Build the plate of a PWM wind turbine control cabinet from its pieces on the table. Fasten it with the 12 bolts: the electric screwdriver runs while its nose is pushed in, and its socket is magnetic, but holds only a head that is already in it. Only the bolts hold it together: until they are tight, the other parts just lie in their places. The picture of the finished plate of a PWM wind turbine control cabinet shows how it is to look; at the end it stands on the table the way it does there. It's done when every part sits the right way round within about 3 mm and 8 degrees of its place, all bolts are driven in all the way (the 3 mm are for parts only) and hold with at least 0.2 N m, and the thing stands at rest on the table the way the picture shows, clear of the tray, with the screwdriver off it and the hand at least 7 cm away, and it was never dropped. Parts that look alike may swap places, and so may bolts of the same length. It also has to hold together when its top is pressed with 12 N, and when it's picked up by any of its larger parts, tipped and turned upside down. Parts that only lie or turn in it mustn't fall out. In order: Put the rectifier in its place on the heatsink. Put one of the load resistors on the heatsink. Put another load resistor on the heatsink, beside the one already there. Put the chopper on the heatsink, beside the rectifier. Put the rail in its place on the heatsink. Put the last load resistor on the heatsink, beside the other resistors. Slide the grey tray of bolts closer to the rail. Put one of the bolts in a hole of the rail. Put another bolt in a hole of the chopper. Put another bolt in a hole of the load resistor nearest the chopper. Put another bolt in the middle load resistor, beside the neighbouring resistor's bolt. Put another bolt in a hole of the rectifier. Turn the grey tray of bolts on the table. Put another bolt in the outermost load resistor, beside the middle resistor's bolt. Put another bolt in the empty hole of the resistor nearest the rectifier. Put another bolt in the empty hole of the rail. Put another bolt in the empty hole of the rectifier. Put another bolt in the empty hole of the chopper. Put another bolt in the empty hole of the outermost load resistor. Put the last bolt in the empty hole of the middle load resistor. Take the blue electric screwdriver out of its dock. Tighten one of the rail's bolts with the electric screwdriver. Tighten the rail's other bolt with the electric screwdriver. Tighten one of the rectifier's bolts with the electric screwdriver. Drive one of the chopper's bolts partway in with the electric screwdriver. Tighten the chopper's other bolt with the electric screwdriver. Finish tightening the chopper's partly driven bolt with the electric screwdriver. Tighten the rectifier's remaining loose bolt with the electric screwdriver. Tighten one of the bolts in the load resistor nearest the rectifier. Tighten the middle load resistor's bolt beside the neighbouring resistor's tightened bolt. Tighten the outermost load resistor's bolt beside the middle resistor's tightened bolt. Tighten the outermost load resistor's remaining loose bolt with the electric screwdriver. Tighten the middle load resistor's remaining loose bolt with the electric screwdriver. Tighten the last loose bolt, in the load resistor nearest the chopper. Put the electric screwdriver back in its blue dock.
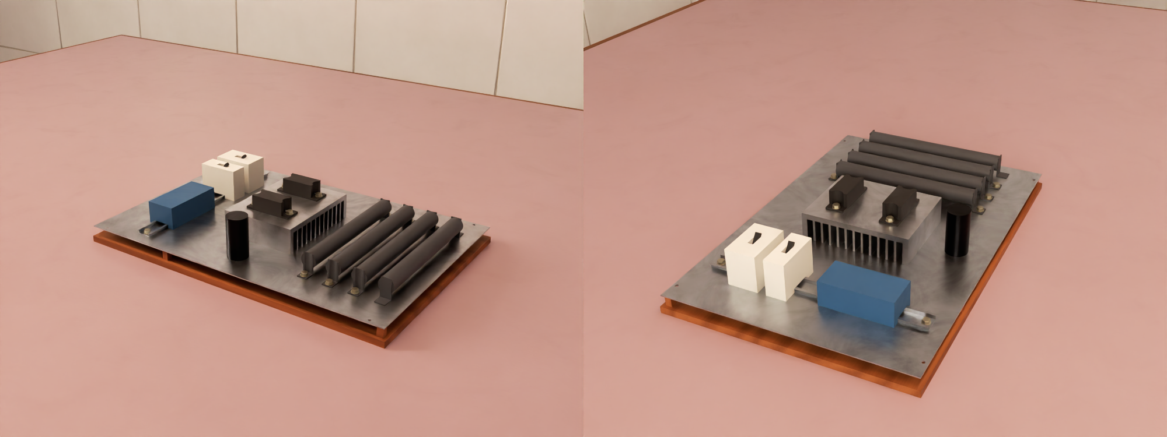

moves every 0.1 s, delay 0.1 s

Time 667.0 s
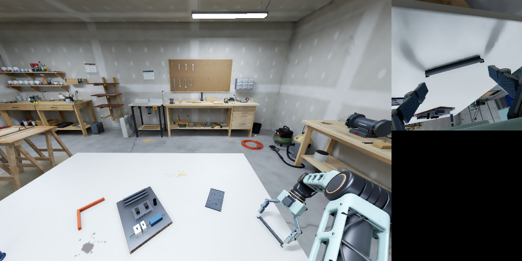C521 R592663356441578478535500406138e597561309

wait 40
R500501501
R500503501
R500506501
R500509502500500501500
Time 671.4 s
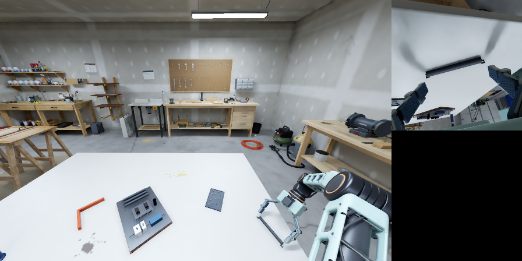C521 R592664357441578478535500406138e597562309

R500512501
R500512500
R500510500
R500507501
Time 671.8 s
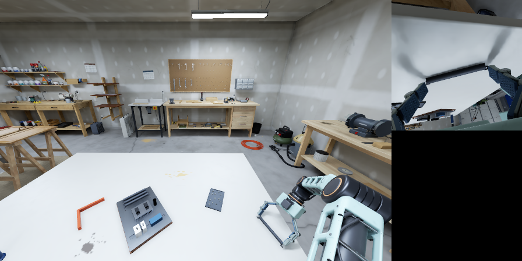C521 R592670357440577478535501406138e598566311

R500503501
R500501500
R500500500500500500488
hold
